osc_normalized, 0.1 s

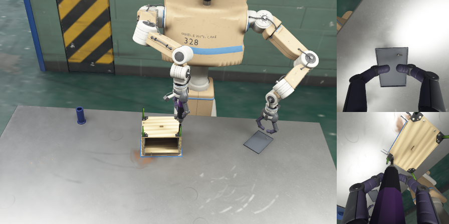R 436 -100 275, -5 6 -100, -82 -57 0, 26, tips 0 -26 145, 0 17 145. L 304 353 54, 0 1 -100, 64 77 0, 12, tips 0 15 130, 0 -14 130. Base. Camera 1726 -138 1416, -75 -1 -66, -4 100 3

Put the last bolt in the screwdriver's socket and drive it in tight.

[-0.005, 0.000, 0.014, 0.000, 0.000, 0.000, 0.83, 0.000, 0.000, 0.000, 0.000, 0.000, 0.000, 0.000, 0.000, 0.000, 0.000, 0.000, 0.000, 0.80, 0.000, 0.000, 0.000, 0.000, 0.000, 0.000, 0.000, 0.000, 0.000]
